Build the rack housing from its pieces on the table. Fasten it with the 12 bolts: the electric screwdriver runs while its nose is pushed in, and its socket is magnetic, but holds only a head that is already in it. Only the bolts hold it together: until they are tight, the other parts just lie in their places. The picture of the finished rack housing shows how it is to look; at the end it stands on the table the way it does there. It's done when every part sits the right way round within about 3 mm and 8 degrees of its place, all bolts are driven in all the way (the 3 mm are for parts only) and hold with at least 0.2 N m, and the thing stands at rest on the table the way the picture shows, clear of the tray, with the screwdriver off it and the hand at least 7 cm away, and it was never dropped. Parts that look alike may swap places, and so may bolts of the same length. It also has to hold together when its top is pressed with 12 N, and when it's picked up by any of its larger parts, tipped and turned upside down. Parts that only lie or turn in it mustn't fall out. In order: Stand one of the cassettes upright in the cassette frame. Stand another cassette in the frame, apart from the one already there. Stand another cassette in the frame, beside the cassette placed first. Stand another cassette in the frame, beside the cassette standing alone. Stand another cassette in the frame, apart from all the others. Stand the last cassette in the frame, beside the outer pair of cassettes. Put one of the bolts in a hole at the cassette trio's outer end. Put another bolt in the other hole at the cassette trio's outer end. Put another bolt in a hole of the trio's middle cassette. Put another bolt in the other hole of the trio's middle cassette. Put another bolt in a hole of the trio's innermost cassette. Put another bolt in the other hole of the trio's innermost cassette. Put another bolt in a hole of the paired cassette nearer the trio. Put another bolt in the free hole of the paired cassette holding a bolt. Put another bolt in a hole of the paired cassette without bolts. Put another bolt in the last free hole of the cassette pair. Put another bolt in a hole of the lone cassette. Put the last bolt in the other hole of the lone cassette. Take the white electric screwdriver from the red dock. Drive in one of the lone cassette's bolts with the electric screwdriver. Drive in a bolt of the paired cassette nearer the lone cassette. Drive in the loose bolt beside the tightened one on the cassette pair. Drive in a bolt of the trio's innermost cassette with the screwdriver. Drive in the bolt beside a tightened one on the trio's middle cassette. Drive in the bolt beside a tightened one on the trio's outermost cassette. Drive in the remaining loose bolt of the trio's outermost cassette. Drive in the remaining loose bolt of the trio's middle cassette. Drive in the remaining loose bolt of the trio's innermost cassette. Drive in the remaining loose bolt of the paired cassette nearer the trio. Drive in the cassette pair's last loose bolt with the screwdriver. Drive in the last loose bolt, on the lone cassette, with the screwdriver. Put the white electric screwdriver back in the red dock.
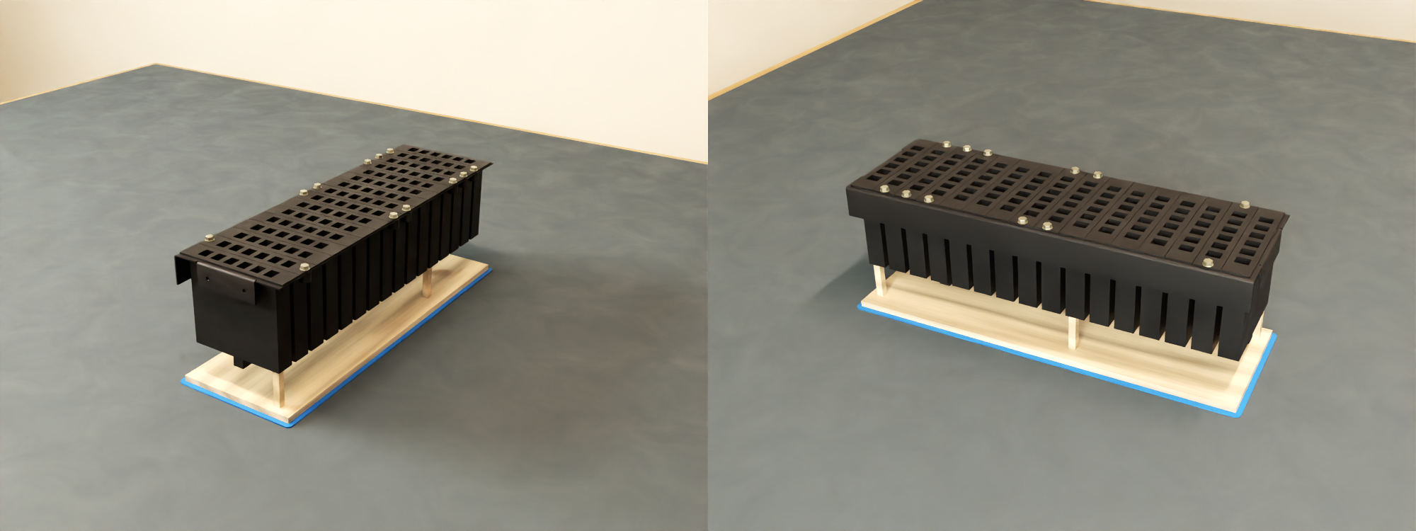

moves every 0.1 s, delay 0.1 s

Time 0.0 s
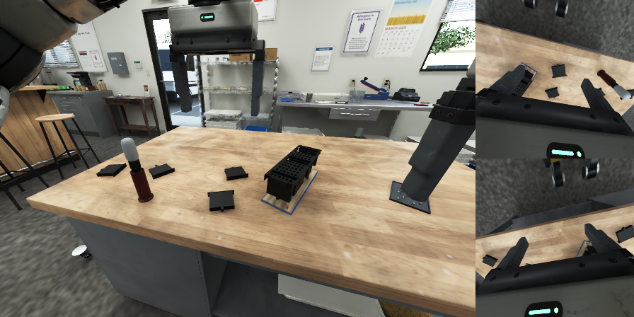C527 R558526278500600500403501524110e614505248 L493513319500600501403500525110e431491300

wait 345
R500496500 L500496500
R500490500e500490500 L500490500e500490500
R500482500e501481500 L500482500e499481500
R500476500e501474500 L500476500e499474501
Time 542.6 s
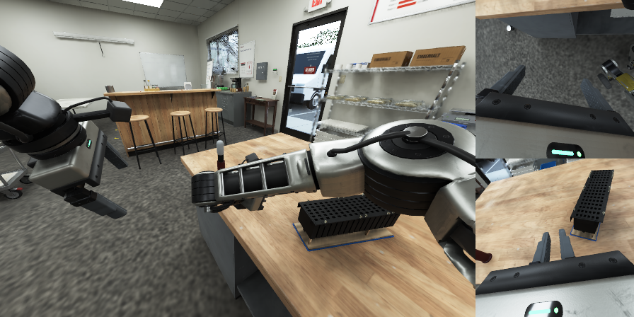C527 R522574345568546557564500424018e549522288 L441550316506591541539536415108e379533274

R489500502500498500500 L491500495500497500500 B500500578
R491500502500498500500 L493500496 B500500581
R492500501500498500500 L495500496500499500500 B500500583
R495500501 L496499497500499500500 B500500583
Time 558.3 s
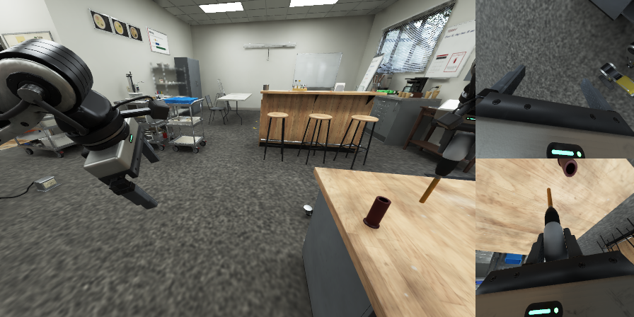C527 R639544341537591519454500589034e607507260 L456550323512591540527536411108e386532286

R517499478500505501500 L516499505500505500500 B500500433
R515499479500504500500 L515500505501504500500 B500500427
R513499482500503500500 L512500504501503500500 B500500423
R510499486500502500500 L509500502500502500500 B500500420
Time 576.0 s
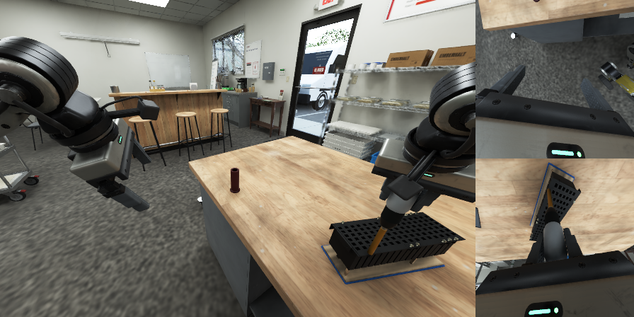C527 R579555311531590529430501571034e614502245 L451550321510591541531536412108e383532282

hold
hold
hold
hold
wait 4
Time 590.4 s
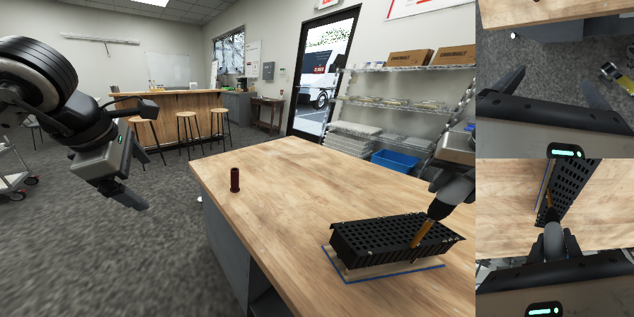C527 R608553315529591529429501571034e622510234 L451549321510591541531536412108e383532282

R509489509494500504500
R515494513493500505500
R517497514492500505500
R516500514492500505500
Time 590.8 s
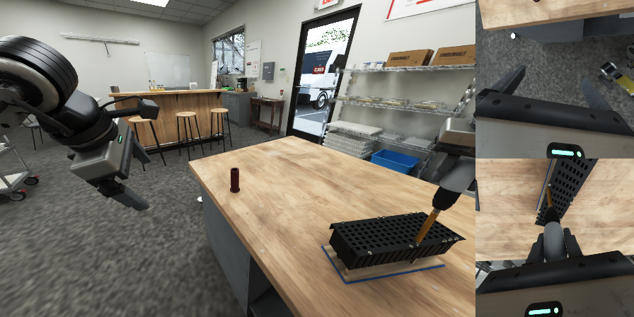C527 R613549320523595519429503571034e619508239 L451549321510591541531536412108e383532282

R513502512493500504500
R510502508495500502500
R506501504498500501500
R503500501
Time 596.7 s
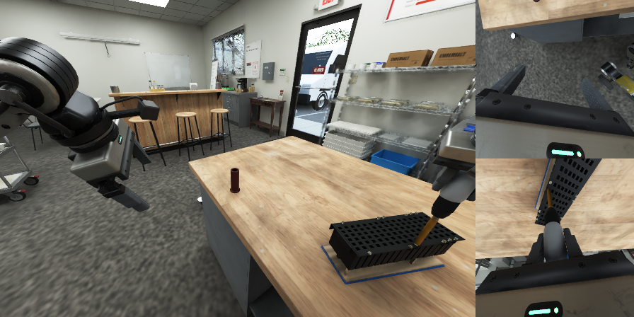C527 R613554317530591528429501571034e622511235 L451550321510591541531536412108e383532282

hold
R502509500
hold
hold
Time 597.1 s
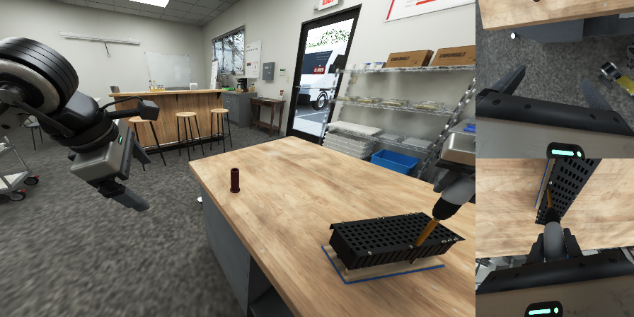C527 R612554316531590530429501571034e623512233 L451550321510591541531536412108e383532282

hold
hold
R501509501
R501509501
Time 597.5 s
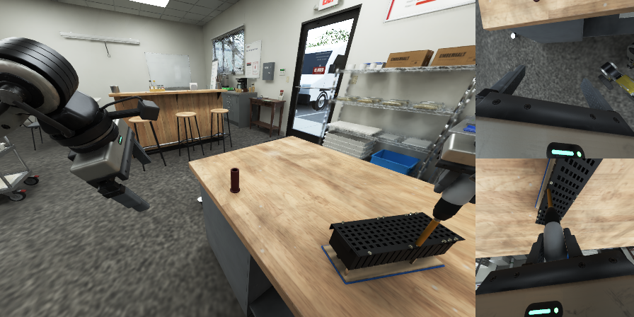C527 R612554316531590529429501571034e623512233 L451550321510591541531536412108e383532282

hold
hold
hold
R501509501
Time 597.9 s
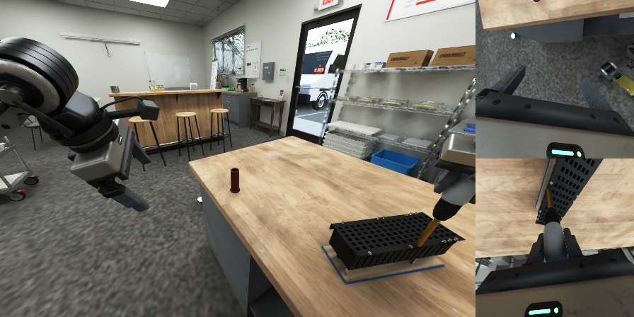C527 R612554316531590529429501571034e623512233 L451550321510591541531536412108e383532282

hold
hold
R501509500
hold
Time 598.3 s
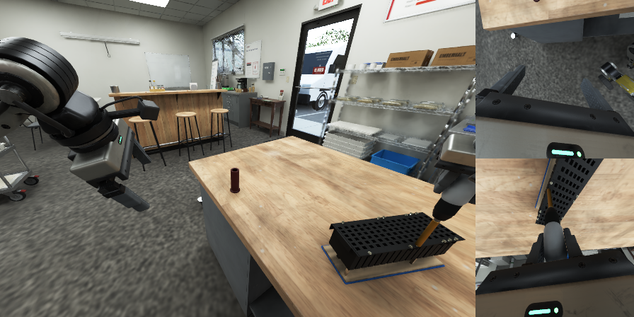C527 R612554316531590529429501571034e623512233 L451550321510591541531536412108e383532282

R501509501
hold
hold
hold
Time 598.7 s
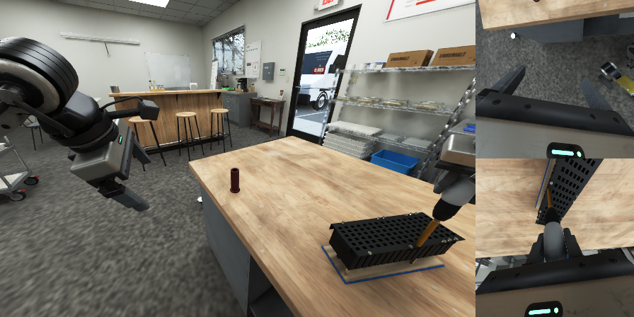C527 R612554316531590529429501571034e623512233 L451550321510591541531536412108e383532282

hold
hold
hold
hold
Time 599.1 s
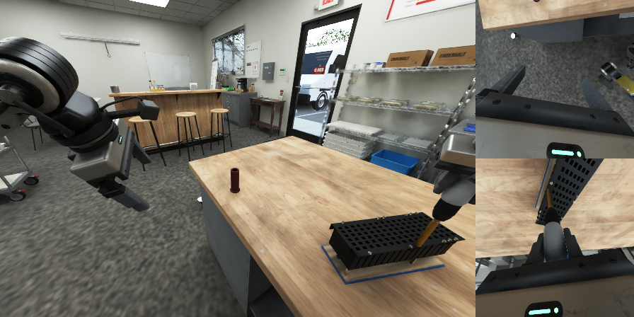C527 R612555316531590529429501571034e623512233 L451550321510591541531536412108e383532282

hold
hold
R501508501
hold
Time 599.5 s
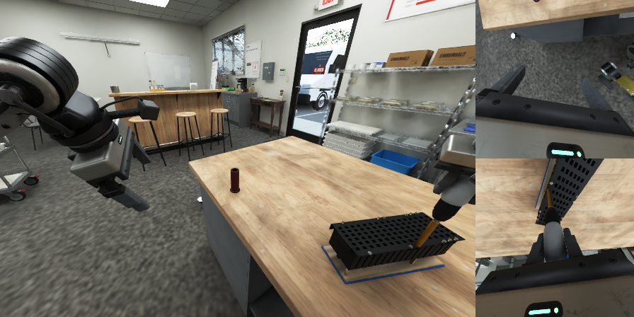C527 R612555316531590529429501571034e623512233 L451550321510591541531536412108e383532282

hold
hold
hold
R501508500
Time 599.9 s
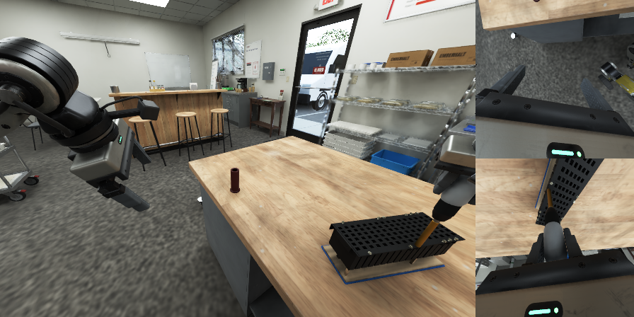C527 R612555316531591529429501571034e623512233 L451550321510591541531536412108e383532282

hold
R502508500
R502509500
hold
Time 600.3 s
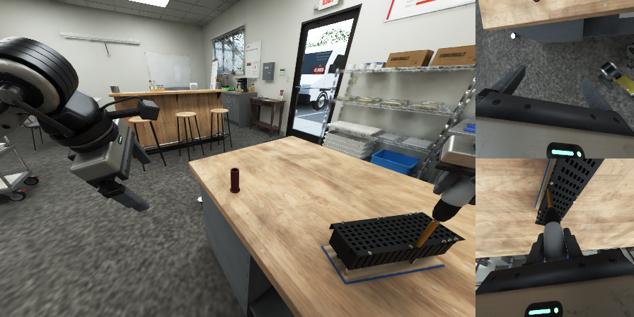C527 R612555316531590530429501571034e623512233 L451550321510591541531536412108e383532282

hold
hold
hold
hold
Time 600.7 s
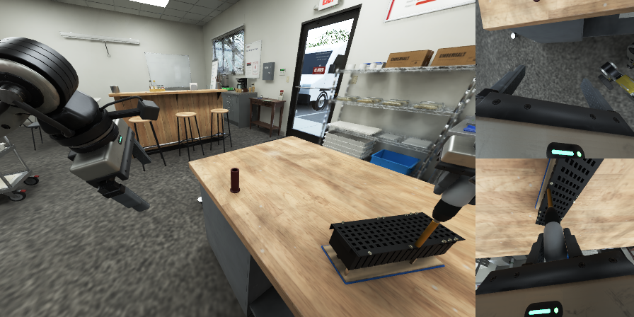C527 R613555316531590530429501571034e623512233 L451550321510591541531536412108e383532282

hold
hold
hold
hold
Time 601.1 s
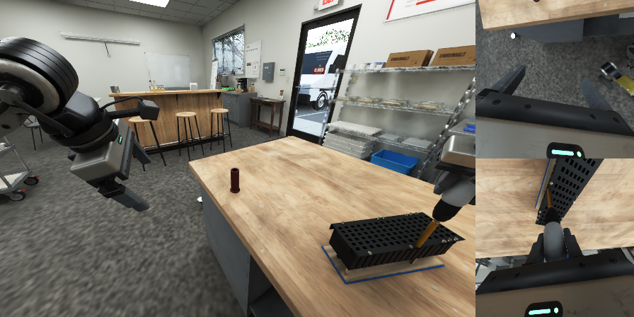C527 R613555316531590530429501571034e623512233 L451550321510591541531536412108e383532282

hold
R501508500
R501506500
R501502500
R501498500
R502494500
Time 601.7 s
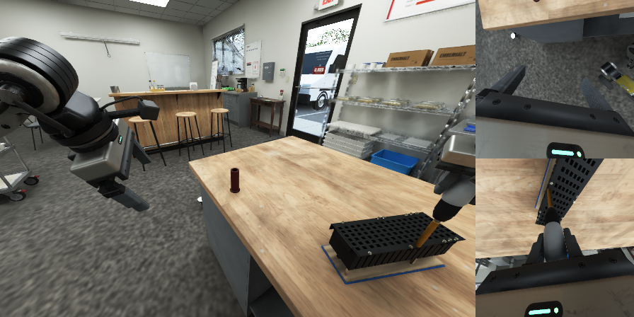C527 R612554316531590530429501571034e623512233 L451550321510591541531536412108e383532282

R503491500
R507486501e497493499
R512486502500500499500
R519489503
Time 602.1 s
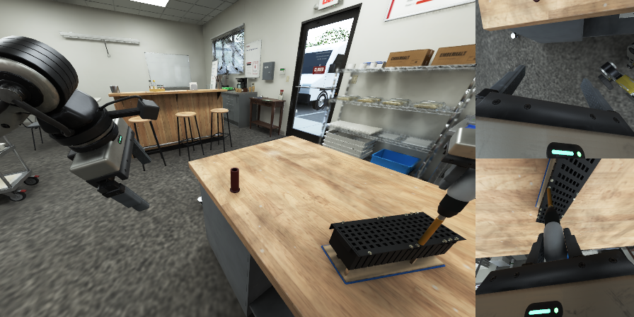C527 R614551316530591529429500571034e622511233 L451549321510591541531536412108e383532282

R524493503
R527496503
R527498503
R522499503
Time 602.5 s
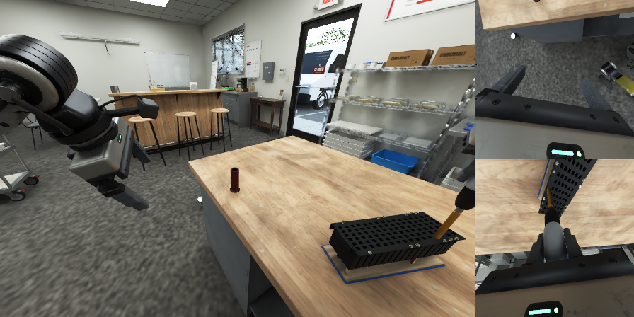C527 R623548317530591529429501571034e622511232 L451549321510591541531536412108e383532282

R517500502
R510500501
R505499501
hold
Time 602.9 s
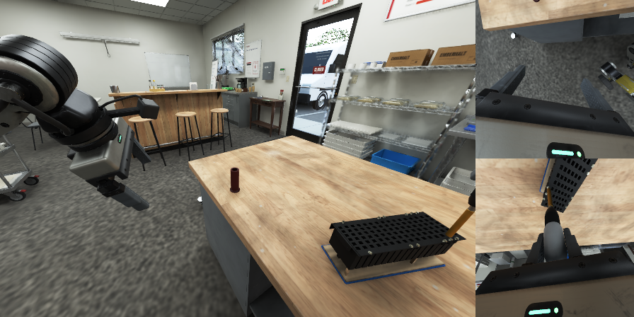C527 R631548318530591529430501571034e623512232 L451549321510591541531536412108e383532282

R500499500
hold
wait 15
R501499499501500501500
R504500498502500503500
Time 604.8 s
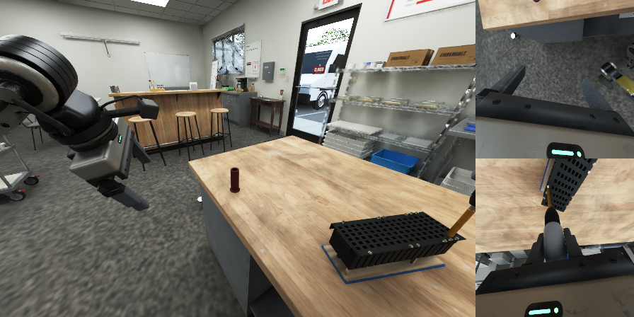C527 R631548318530591529430501571034e623512232 L451549321510591541531536412108e383532282

R507500496503500505500
R511501494504500507500
R513501492505500509500
R514502491505500509500
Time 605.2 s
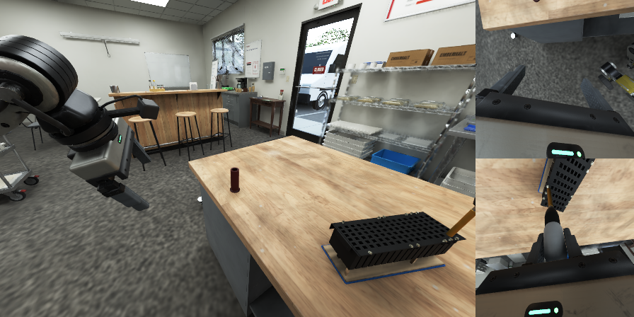C527 R634548317524591533430493571034e625515228 L451549321510591541531536412108e383532282

R512502493504500508500
R509501495503500506500
R504502497502500504500
R501504498
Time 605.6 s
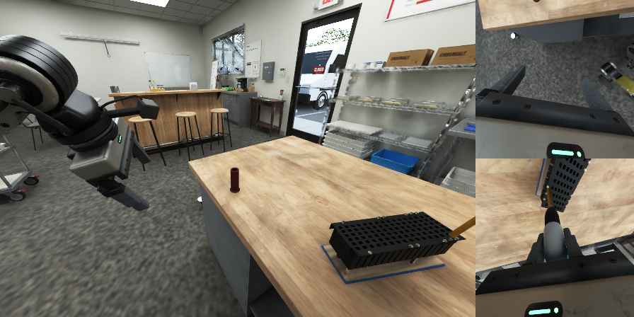C527 R639549314513591539431480570034e626519224 L451549321510591541531536412108e383532282

R499505500
R499504501
R499504500
R499504500
